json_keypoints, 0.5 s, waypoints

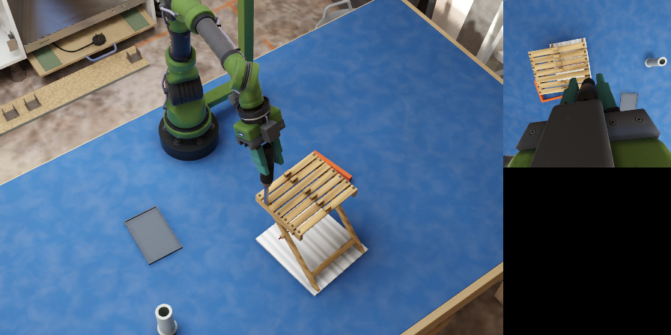R 420 -27 370, 39 3 -92, 15 -99 3, 32. Camera 1139 -574 1605, -48 33 -81, 57 82 0
{"arm": {"points": [372.6, -31.2, 479.9, 415.8, -1.5, 368.9, 423.4, -53.1, 370.3]}}

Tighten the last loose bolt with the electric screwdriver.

{"arm": {"points": [370.4, -17.6, 482.9, 417.0, -9.0, 372.2, 419.8, -29.3, 373.7]}}
